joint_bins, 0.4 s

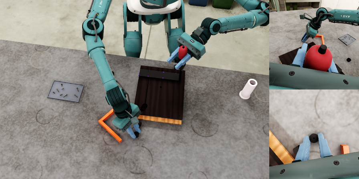R joints 84 22 -98 40 -72 55 -33, 696 -187 780, 32 32 -89, 71 -71 0, 21. L joints 75 41 -74 117 -128 36 28, 502 -16 980, 54 -76 -36, -83 -55 -6, 34. Torso joints 284. Base. Camera 1154 -239 1830, -54 6 -84, 10 100 0

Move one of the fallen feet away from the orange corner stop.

133 131 128 134 127 132 131 22 128 128 128 128 128 128 128 23 128 128 128 128
